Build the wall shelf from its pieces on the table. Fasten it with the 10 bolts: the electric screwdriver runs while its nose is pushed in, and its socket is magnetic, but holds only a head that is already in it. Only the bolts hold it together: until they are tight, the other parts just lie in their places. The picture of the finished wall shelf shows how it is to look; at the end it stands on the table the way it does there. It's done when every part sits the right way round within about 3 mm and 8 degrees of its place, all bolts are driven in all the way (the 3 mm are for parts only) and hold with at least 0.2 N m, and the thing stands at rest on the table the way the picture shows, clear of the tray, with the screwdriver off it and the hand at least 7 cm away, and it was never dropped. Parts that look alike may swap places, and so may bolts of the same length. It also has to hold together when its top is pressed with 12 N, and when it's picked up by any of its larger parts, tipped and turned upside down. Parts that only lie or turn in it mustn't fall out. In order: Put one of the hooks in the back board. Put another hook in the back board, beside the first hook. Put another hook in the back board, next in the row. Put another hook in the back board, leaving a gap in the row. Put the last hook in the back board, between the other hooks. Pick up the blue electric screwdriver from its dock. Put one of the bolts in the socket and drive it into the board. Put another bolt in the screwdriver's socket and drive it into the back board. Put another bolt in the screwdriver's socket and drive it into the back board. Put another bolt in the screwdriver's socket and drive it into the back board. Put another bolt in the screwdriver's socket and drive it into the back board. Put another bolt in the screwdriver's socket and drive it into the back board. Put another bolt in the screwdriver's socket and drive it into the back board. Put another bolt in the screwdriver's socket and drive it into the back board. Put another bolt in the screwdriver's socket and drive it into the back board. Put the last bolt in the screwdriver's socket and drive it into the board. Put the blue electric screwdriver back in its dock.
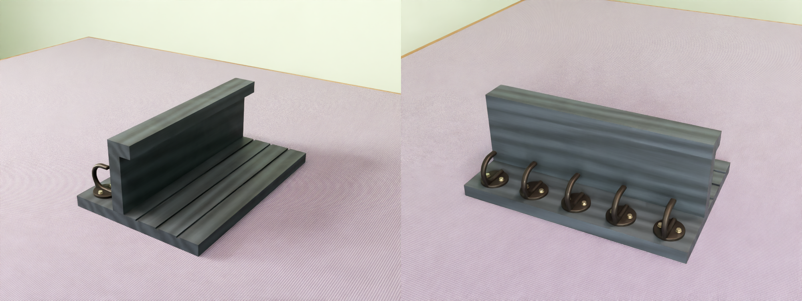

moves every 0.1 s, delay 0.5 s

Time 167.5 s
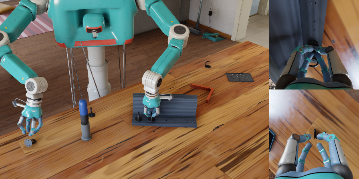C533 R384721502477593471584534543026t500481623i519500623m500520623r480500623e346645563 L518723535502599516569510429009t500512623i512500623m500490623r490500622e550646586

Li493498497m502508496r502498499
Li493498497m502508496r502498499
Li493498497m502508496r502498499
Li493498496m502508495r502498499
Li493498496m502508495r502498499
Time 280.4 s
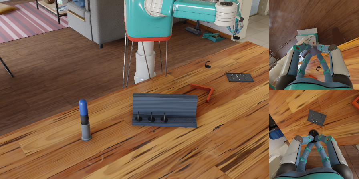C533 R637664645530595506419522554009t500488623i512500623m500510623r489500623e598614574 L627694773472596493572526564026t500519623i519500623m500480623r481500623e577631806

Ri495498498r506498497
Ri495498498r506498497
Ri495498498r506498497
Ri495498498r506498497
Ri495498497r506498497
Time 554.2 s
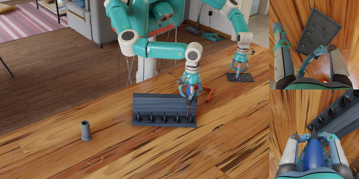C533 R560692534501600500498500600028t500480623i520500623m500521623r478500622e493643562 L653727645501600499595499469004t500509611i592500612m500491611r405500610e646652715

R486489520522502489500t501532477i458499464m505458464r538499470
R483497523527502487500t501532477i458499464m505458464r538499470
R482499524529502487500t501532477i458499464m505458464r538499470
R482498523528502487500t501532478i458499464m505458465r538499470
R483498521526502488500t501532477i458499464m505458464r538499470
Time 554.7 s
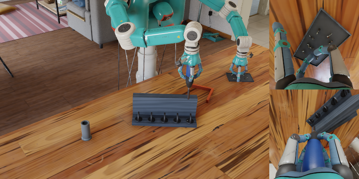C533 R558670536506599509498491600028t500480623i520500623m500521623r478500622e490634559 L654734647501600499597499475004t500509611i592500612m500491611r405500610e644656715

R486499518523501490500t501532477i458499464m505458464r538499470
R490499514517501492500t501532477i458499464m505458464r538499470
R494498510511501495500t501532477i458499464m505458464r538499470
R497497505505500498500t501532477i458499464m505458464r538499470
Rt501532477i458499464m505458464r538499470
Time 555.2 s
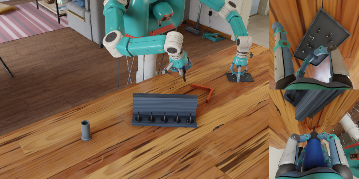C533 R549669549529579554494445583028t500480623i520500623m500521623r478500622e477644560 L654734647501600499597499475004t500509611i592500612m500491611r405500610e644656715

Rt501532477i458499464m505458464r538499470
Rt501532477i458499464m505458464r538499470
Rt501532477i458499464m505458464r538499470
Rt501532477i458499464m505458464r538499470
Rt501532477i458499464m505458464r538499470
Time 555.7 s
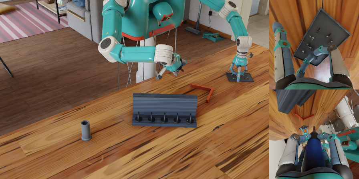C533 R546669554537561570489428569028t500480623i520500623m500521623r478500622e472651563 L654734647501600499597499475004t500509611i592500612m500491611r405500610e644656715

Rt501532477i458499464m505458464r538499470
Rt501532477i458499464m505458464r538499470
Rt501532477i458499464m505458464r538499470
Rt501532477i458499464m505458464r538499470
Rt501532477i458499464m505458464r538499470
Rt501532477i458499464m505458464r538499470
Rt501532477i458499464m505458464r538499470
Rt501532477i458499464m505458464r538499470
Rt501532477i458499464m505458464r538499470
Rt501532477i458499464m505458464r538499470
Rt501532477i458499464m505458464r538499470
Rt501532477i458499464m505458464r538499470
Rt501532477i458499464m505458464r538499470
Rt501532477i458499464m505458464r538499470
Rt501532477i458499464m505458464r538499470
Rt501532477i458499464m505458464r538499470
Rt501532477i458499464m505458464r538499470
Rt501532477i458499464m505458464r538499470
Rt501532477i458499464m505458464r538499470
Rt501532477i458499464m505458464r538499470
Rt501532477i458499464m505458464r538499470
Rt501532477i458499464m505458464r538499470
Rt501532477i458499464m505458464r538499470
Rt501532477i458499464m505458464r538499470
Rt501532477i458499464m505458464r538499470
Rt501532477i458499464m505458464r538499470
Rt501532477i458499464m505458464r538499470
Rt501532477i458499464m505458464r538499470
Rt501532477i458499464m505458464r538499470
Rt501532477i458499464m505458464r538499470
Rt501532477i458499464m505458464r538499470
Rt501532477i458499464m505458464r538499470
Rt501532477i458499464m505458464r538499470
Rt501532477i458499464m505458464r538499470 L500499502
Rt501532477i458499464m505458464r538499470 L500501503
Rt501532477i458499464m505458464r538499470 L500502504
Rt501532477i458499464m505458464r538499470 L500502504
Rt501532477i458499464m505458464r538499470 L500502504
Rt501532477i458499464m505458464r538499470 L500502503
Rt501532477i458499464m505458464r538499470 L500502501
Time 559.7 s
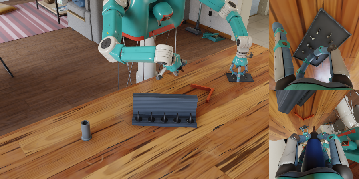C533 R546669554537562570489429569028t500480623i520500623m500521623r478500622e472651563 L654734647501600499597499475004t500509611i592500612m500491611r405500610e644656715

Rt501532477i458499464m505458464r538499470 L500502500
Rt501532478i458499464m505458465r538499470 L500502500
Rt501532478i458499464m505458465r538499470 L499501500
Rt501532477i458499464m505458464r538499470 L499500500
Rt501532477i458499464m505458464r538499470 L500501501
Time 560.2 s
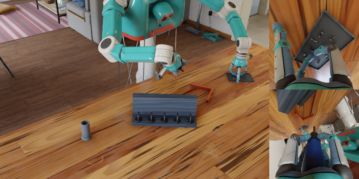C533 R546669554537562570489429569028t500480623i520500623m500521623r478500622e472651563 L655736649501600499597499475004t500509611i592500612m500491611r405500610e644657716

Rt501532477i458499464m505458464r538499470
Rt501532478i458499464m505458465r538499470 L499499501
Rt501532478i458499464m505458465r538499470
Rt501532477i458499464m505458464r538499470 Lt500501501
Rt501532477i458499464m505458464r538499470 Lm500499501
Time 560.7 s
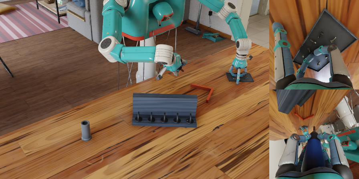C533 R546669554537562570489429569028t500480623i520500623m500521623r478500622e472651563 L655738648501600499597499475004t500509611i592500612m500491611r405500610e643658715

Rt501532477i458499464m505458464r538499470
Rt501532478i458499464m505458465r538499470
Rt501532478i458499464m505458465r538499470
Rt501532477i458499464m505458464r538499470 Lt500501501
Rt501532477i458499464m505458464r538499470 Lm500498501
Rt501532477i458499464m505458464r538499470
Rt501532478i458499464m505458465r538499470 L500500501
Rt501532478i458499464m505458465r538499470 L500501501m500498502
Rt501532478i458499464m505458465r538499470 L500501501t500496501m500504501
Rt501532477i458499464m505458464r538499470
Rt501532477i458499464m505458464r538499470 Lt500496501m500504501
Rt501532478i458499464m505458465r538499470 Lt500501500m500501500
Rt501532478i458499464m505458465r538499470 Lt500498498i503500498m500504497r500500499
Rt501532478i458499464m505458465r538499470 Lt500497497i499500500m500505496r503500502
Rt501532477i458499464m505458464r538499470 Li498500502r504500504
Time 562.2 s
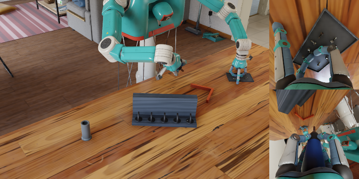C533 R546669555537562570489429569028t500480623i520500623m500521623r478500622e472651563 L655738648501600499597499475000t500506611i592500612m500493611r405500610e643658715

Rt501532477i458499464m505458464r538499470 L500498502i495500504r504500503
Rt501532478i458499464m505458465r538499470 L499495502i495500504
Rt501532478i458499464m505458465r538499470 L499493501m500505497r503500502
Rt501532478i458499464m505458465r538499470 L499491500r505500503
Rt501532477i458499464m505458464r538499470 L499489500i498500502r505500504
Rt501532477i458499464m505458464r538499470 L500490500r506500503
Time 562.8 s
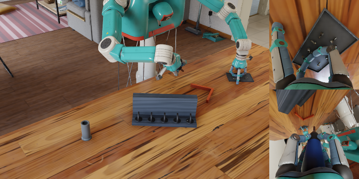C533 R546669555537562570489429569028t500480623i520500623m500521623r478500622e472651563 L655739648501600499597499475000t500505610i592500612m500494610r409500613e643658715

Rt501532478i458499464m505458465r538499470 L500494501
Rt501532478i458499464m505458465r538499470 L499497501r502500501
Rt501532478i458499464m505458465r538499470 Lr504500502
Rt501532477i458499464m505458464r538499470
Rt501532477i458499464m505458464r538499470
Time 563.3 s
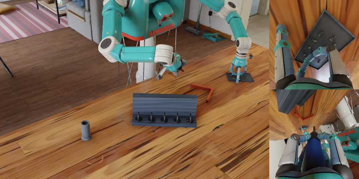C533 R546669554537562570489429569028t500480623i520500623m500521623r478500622e472651563 L655736649501600499597499475000t500505610i587500616m500494610r414500617e644657716

Rt501532478i458499464m505458465r538499470 Lr502500501
Rt501532478i458499464m505458465r538499470
Rt501532478i458499464m505458465r538499470 Lt500498499
Rt501532477i458499464m505458464r538499470 Li503500498m500504498r499500499
Rt501532477i458499464m505458464r538499470 Lm500503498r497500499
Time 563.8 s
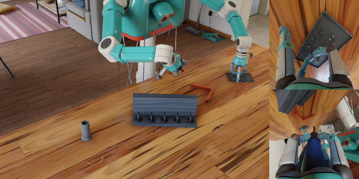C533 R546669554537562570489429569028t500480623i520500623m500521623r478500622e472651563 L655735649501600499597499475000t500505610i584500618m500494610r421500620e644656716

Rt501532478i458499464m505458465r538499470 Li504500497r496500498
Rt501532478i458499464m505458465r538499470 Lr496500498
Rt501532478i458499464m505458465r538499470 Li503500498r497500498
Rt501532478i458499464m505458465r538499470 Li504500497r497500498
Rt501532478i458499464m505458465r538499470 Lt500499499r497500498
Rt501532478i458499464m505458465r538499470
Rt501532477i458499464m505458464r538499470 Lr498500499
Rt501532477i458499464m505458464r538499470 Li503500498
Rt501532478i458499464m505458465r538499470 Lt500499500
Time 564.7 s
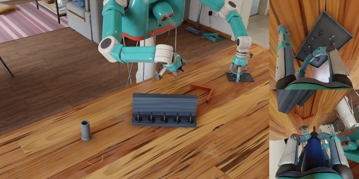C533 R546669554537562570489429569028t500480623i520500623m500521623r478500622e472651563 L655735649501600499597499475000t500505610i586500617m500495610r418500618e644656716

Rt501532478i458499464m505458465r538499470
Rt501532478i458499464m505458465r538499470
Rt501532478i458499464m505458465r538499470
Rt501532478i458499464m505458465r538499470
Rt501532478i458499464m505458465r538499470
Rt501532478i458499464m505458465r538499470
Rt501532478i458499464m505458465r538499470
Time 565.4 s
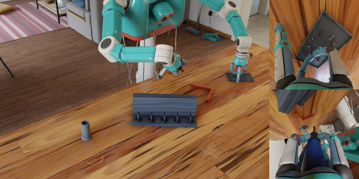C533 R546669554537562570489429569028t500480623i520500623m500521623r478500622e472651563 L655735649501600499597499475000t500504610i590500614m500495610r414500617e644656716

Rt501532478i458499464m505458465r538499470
Rt501532478i458499464m505458465r538499470
Rt501532478i458499464m505458465r538499470
Rt501532478i458499464m505458465r538499470
Rt501532478i458499464m505458465r538499470
Rt501532478i458499464m505458465r538499470
Rt501532478i458499464m505458465r538499470
Rt501532478i458499464m505458465r538499470
Rt501532478i458499464m505458465r538499470
Rt501532478i458499464m505458465r538499470
Rt501532478i458499464m505458465r538499470
Rt501532478i458499464m505458465r538499470
Rt501532478i458499464m505458465r538499470
Rt501532478i458499464m505458465r538499470
Rt501532478i458499464m505458465r538499470
Rt501532478i458499464m505458465r538499470
Rt501532478i458499464m505458465r538499470
Rt501532478i458499464m505458465r538499470
Rt501532478i458499464m505458465r538499470
Rt501532478i458499464m505458465r538499470
Rt501532478i458499464m505458465r538499470
Rt501532478i458499464m505458465r538499470
Rt501532478i458499464m505458465r538499470
Rt501532478i458499464m505458465r538499470
R500499502t501532478i458499464m505458465r538499470 L499494501
R501501505t501532478i458499464m505458465r538499470 L499485501
R501502507t501532478i458499464m505458465r538499470 L495478498499504500500
R501502507t501532478i458499464m505458465r538499470 L486479493496515501500
R502502507t501532478i458499464m505458465r538499470 L477483488494526502500
R503502507t501532478i458499464m505458465r538499470 L470486482491535502500
R503502507t501532478i458499464m505458465r538499470 L466488479489539501500
R502503507t501532478i458499464m505458465r538499470 L465489480488540500500
R502503508t501532478i458499464m505458465r538499470 L465489480487540499500
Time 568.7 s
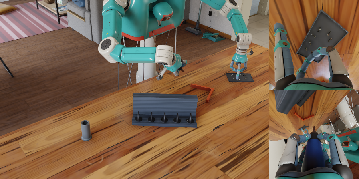C533 R547670556537562570489429569028t500480623i520500623m500521623r478500622e472652563 L653728648501600497595499470000t500504610i590500614m500495610r414500617e646654717

R503503509t501532478i458499464m505458465r538499470 L465488480486539497500
R504503510t501532478i458499464m505458465r538499470 L464487481485539495500
R503502510t501532478i458499464m505458465r538499470 L464488482484538494500
R503501510t501532478i458499464m505458465r538499470 L465489482484538493500
R503501510t501532478i458499464m505458465r538499470 L466489482484537491500
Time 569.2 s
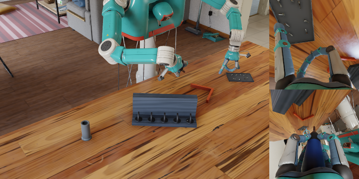C533 R548673560537562570489429569028t500480623i520500623m500521623r478500622e472655564 L636722637491598481554489417000t500504610i590500614m500495610r414500617e646652717

R503501509t501532478i458499464m505458465r538499470 L465489481483536490500
R503501509t501532478i458499464m505458465r538499470 L466491481482536489500
R503501509t501532478i458499464m505458465r538499470 L466492481481535487500
R503500507t501532478i458499464m505458465r538499470 L466492482480534485500
R502499505t501532478i458499464m505458465r538499470 L465491483480533485500
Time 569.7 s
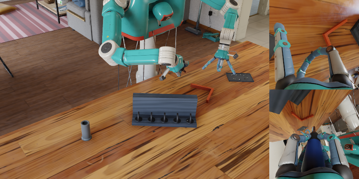C533 R551676565537562570489429569028t500480623i520500623m500521623r478500622e471658566 L616717626481591464483461410000t500504610i590500614m500495610r414500617e645652714

R502499504t501532478i458499464m505458465r538499470 L465489482480532484500e495496482
R501500504t501532478i458499464m505458465r538499470 L464487481479531482500
R501500504t501532478i458499464m505458465r538499470 L464488482478530481500
R501500504t501532478i458499464m505458465r538499470 L466490483478528481500
R501499504t501532477i458499464m505458464r538499470 L468491483479525481500
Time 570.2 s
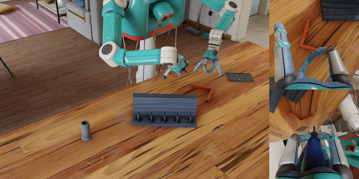C533 R553678569537562570489429569028t500480623i520500623m500521623r478500622e472660567 L597713615473581449424449459000t500504610i590500614m500495610r414500617e643653706

R500499503t501532478i458499464m505458465r538499470 L472493485482521483500
R499499502t501532478i458499464m505458465r538499470 L478494489487515487500
R500499502t501532478i458499464m505458465r538499470 L486494494491509492500
R501499503t501532477i458499464m505458464r538499470 L493496498496504497500
R501498503t501532477i458499464m505458464r538499470 L498498500499501499500
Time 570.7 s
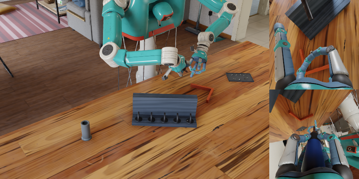C533 R554679571537562570489429569028t500480623i520500623m500521623r478500622e472661568 L578707604466568435406478526000t500504610i590500614m500495610r414500617e639653696

R500498502t501532478i458499464m505458465r538499470
R500498502t501532478i458499464m505458465r538499470
R500498503t501532478i458499464m505458465r538499470
R500498503t501532478i458499464m505458465r538499470
Rt501532478i458499464m505458465r538499470
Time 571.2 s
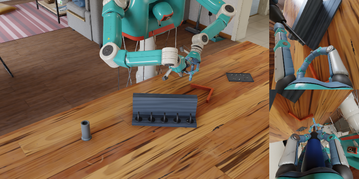C533 R554680572537562570489429569028t500480623i520500623m500521623r478500622e472662568 L569705600463562431412500547000t500504610i590500614m500495610r414500617e634653690

Rt501532478i458499464m505458465r538499470
Rt501532477i458499464m505458464r538499470
Rt501532477i458499464m505458464r538499470
Rt501532478i458499464m505458465r538499470
Rt501532478i458499464m505458465r538499470
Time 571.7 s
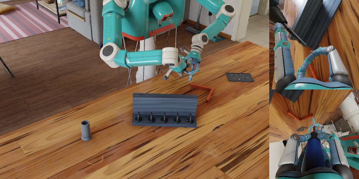C533 R555680573537562570489429569028t500480623i520500623m500521623r478500622e472662568 L569705600463562431412500547000t500504610i590500614m500495610r414500617e634653690

Rt501532478i458499464m505458465r538499470
Rt501532478i458499464m505458465r538499470
Rt501532478i458499464m505458465r538499470
Rt501532478i458499464m505458465r538499470
Rt501532478i458499464m505458465r538499470
Rt501532478i458499464m505458465r538499470
Rt501532478i458499464m505458465r538499470
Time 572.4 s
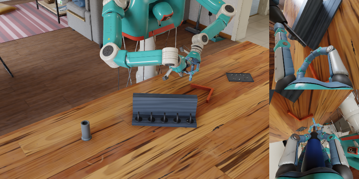C533 R555680573537562570489429569028t500480623i520500623m500521623r478500622e472662568 L569705600463562431412500547000t500504610i590500614m500495610r414500617e634653690

Rt501532478i458499464m505458465r538499470
Rt501532478i458499464m505458465r538499470
Rt501532478i458499464m505458465r538499470
Rt501532478i458499464m505458465r538499470
Rt501532478i458499464m505458465r538499470
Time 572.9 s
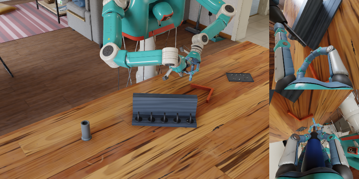C533 R555680573537562570489429569028t500480623i520500623m500521623r478500622e472662568 L569705600463562431412500547000t500504610i590500614m500495610r414500617e634653690

Rt501532478i458499464m505458465r538499470
Rt501532478i458499464m505458465r538499470
Rt501532478i458499464m505458465r538499470
Rt501532478i458499464m505458465r538499470
Rt501532478i458499464m505458465r538499470
Rt501532478i458499464m505458465r538499470
Rt501532478i458499464m505458465r538499470
Rt501532478i458499464m505458465r538499470
Rt501532478i458499464m505458465r538499470
Rt501532478i458499464m505458465r538499470
Rt501532478i458499464m505458465r538499470
Rt501532478i458499464m505458465r538499470
Rt501532478i458499464m505458465r538499470
Rt501532477i458499464m505458464r538499470 Lm500502499
Rt501532477i458499464m505458464r538499470
Rt501532478i458499464m505458465r538499470
Rt501532478i458499464m505458465r538499470 Lt500499499
Rt501532478i458499464m505458465r538499470
Rt501532478i458499464m505458465r538499470
Rt501532478i458499464m505458465r538499470
Rt501532478i458499464m505458465r538499470
Rt501532478i458499464m505458465r538499470
Rt501532478i458499464m505458465r538499470
Rt501532478i458499464m505458465r538499470
R500499501t501532478i458499464m505458465r538499470
R501501502t501532478i458499464m505458465r538499470
R502503504t501532478i458499464m505458465r538499470
R502502505t501532478i458499464m505458465r538499470
R501501504t501532478i458499464m505458465r538499470
R500500503t501532478i458499464m505458465r538499470
R500499503t501532478i458499464m505458465r538499470 L500498501
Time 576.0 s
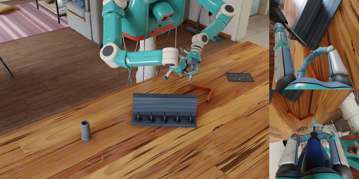C533 R555681573537562570489429569028t500480623i520500623m500521623r478500622e472662568 L569705600463562431412500547000t500504610i590500614m500495610r414500617e634653690

R501499503t501532478i458499464m505458465r538499470
R501500503t501532478i458499464m505458465r538499470
R500500503t501532478i458499464m505458465r538499470
R500499503t501532478i458499464m505458465r538499470
R500499503501501502500t501532478i458499465m505458465r538499470 L499497501t500498499
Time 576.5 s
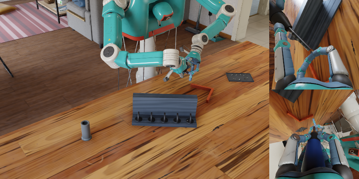C533 R556683575537562570489429569028t500480623i520500623m500521623r478500622e473664569 L569705600463562431412500547000t500504610i590500614m500495610r414500617e634653690

R500498503503506507500t501532478i458499465m505458465r538499470
R500498502506510511500t501532478i458499464m505458465r538499470
R499498501507512513500t501532478i458499464m505458465r538499470 Lm500503498
R499497501507512514500t501532478i458499464m505458465r538499470
R499497501506512513500t501532478i458499465m505458465r538499470
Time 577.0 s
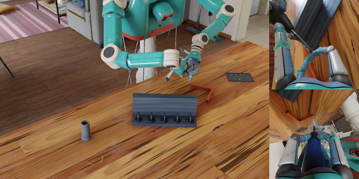C533 R557684576537562570489428569028t500480623i520500623m500521623r478500622e473664570 L569706600464562431412500547000t500504610i590500614m500495610r414500617e635653690

R499497501506512513500t501532478i458499464m505458465r538499470
R499497501507512514500t501532478i458499464m505458465r538499470
R499497500507511514500t501532478i458499464m505458465r538499470
R499497500507511513500t501532478i458499464m505458465r538499470
R499497501506512513500t501532478i458499464m505458465r538499470
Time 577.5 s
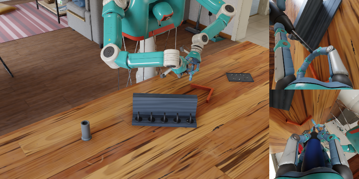C533 R557684576536562570519422559028t500480623i520500623m500521623r478500622e473664569 L569705600463562431412500547000t500504611i590500614m500495611r414500617e635653690

R499497502506512513500t501532478i458499464m505458465r538499470
R499497502507511513500t501532478i458499464m505458465r538499470 Lm500502499
R500498501507511513500t501532478i458499464m505458465r538499470
R500498500506512514500t501532478i457499463m505458465r538499470
R500498501506512514500t501532478i458499464m505458465r538499470e499495496
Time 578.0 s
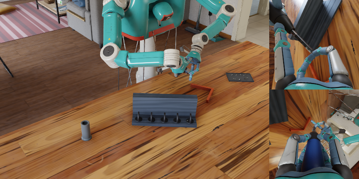C533 R557684576536562570550424541028t500480623i520500623m500521623r478500622e472663569 L569705600463562431412500547000t500504611i590500614m500496610r414500617e635653690

R500498501507512513500t501532478i458499465m505458465r538499470
R500498501507512513500t501532478i458499465m505458465r538499470
R500498502506510512500t501532478i458499464m505458465r538499470
Rt501532478i458499465m505458465r538499470
Rt501532478i458499464m505458465r538499470
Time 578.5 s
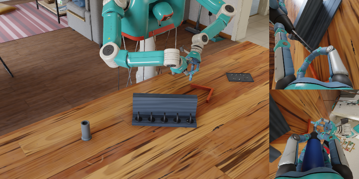C533 R557684576536562569575437518028t500480623i520500622m500521623r478500622e472662568 L569705600463562431412500547000t500504611i590500614m500496610r414500617e635653690

R499498501500500500500t501532478i458499464m505458465r538499470
Rt501532478i458499464m505458465r538499470
Rt501532478i458499464m505458465r538499470
R500498502t501532478i458499464m505458465r538499470
Rt501532478i458499464m505458465r538499470
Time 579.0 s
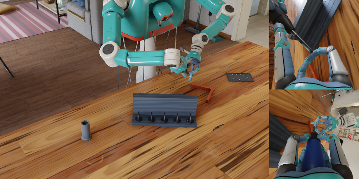C533 R557684577536562570587451499028t500480623i520500622m500521623r478500622e472660567 L569705600463562431412500547000t500504611i590500614m500496610r414500617e635654690

R500498502499499499500t501532478i458499464m505458465r538499470
R499498502496495494500t501532478i458499464m505458465r538499470
R499497501494491489500t501532478i458499464m505458465r538499470
R499497501493488487500t501532478i458499464m505458465r538499470
R500497501493488487500t501532478i458499464m505458465r538499470
R500498500493488487500t501532478i458499464m505458465r538499470
R500499500493488486500t501532478i458499464m505458465r538499470
R499499500493488486500t501532478i458499464m505458465r538499470
R499498501493488487500t501532478i458499465m505458465r538499470
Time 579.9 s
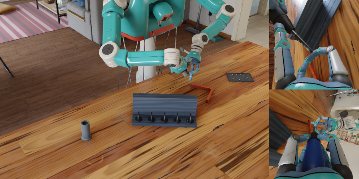C533 R557684577536562570582444507028t500480623i520500622m500521623r478500622e471661567 L569705600463562431412500547000t500504611i590500614m500496610r414500617e635654690

R499497501493488487500t501532478i458499465m505458465r538499470
R499497501493488487500t501532478i458499464m505458465r538499470
R499497501493489486500t501532478i458499464m505458465r538499470
R500497502493488486500t501532478i458499464m505458465r538499470
R501497501493488487500t501532478i458499465m505458465r538499470
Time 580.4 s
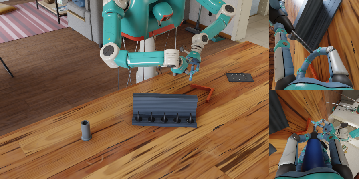C533 R557684576536562570561428532028t500480623i520500622m500521623r478500622e472662568 L569705600463562431412500547000t500504611i590500614m500496610r414500617e635654690

R501498500493488487500t501532478i458499464m505458465r538499470
R500498500493488486500t501532478i458499465m505458465r538499470
R499498501493489486500t501532478i458499465m505458465r538499470
R499498501493489487500t501532478i458499465m505458465r538499470
R499498502494489488500t501532478i458499465m505458465r538499470
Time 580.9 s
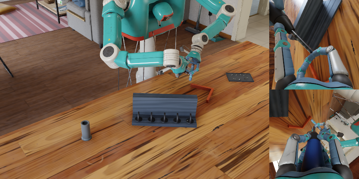C533 R557684576537562570531421553028t500480623i520500622m500521623r478500622e472663569 L569705600463562431412500547000t500504611i590500614m500496610r414500617e635654690

R500498502496493492500t501532478i458499465m505458465r538499470 L499500501
Rt501532478i458499465m505458465r538499470 L500499501
R499497501t501532478i458499465m505458465r538499470
R499497501501500500500t501532478i458499465m505458465r538499470
Rt501532478i458499465m505458465r538499470 L499498500
